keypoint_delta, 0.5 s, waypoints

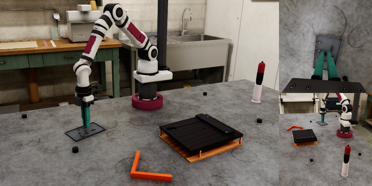R -232 504 999, 0 100 0, 72 0 -69, 10. Camera 537, 0 34 94, 100 0 0

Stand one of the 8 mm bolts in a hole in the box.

R499517498501500501501500501
